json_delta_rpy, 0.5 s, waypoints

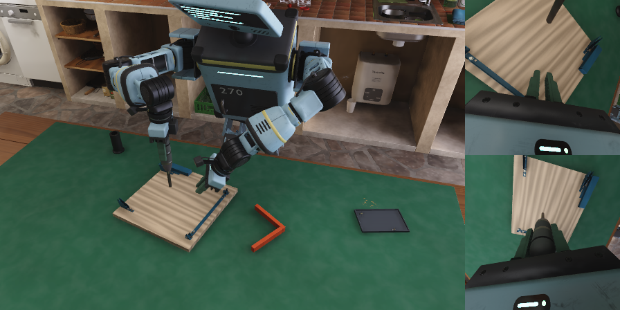R 575 -126 234, 0 -3 -100, -98 -22 1, 35. L 535 -39 76, 1 -59 -80, -94 -27 19, 12. Base. Camera 1361 321 889, -76 -23 -60, -28 96 -1

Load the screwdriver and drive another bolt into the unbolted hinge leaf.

{"right": {"position": {"x": -46.1, "y": 87.3, "z": 40.6}, "rotation": {"roll": -0.1, "pitch": -0.1, "yaw": 1.7}, "grip": 0.23}, "left": {"position": {"x": -20.8, "y": 118.6, "z": 1.5}, "rotation": {"roll": 11.4, "pitch": 13.4, "yaw": 26.3}}, "base": {"forward": 0.1, "left": 0.1, "turn_left": 0.0}}
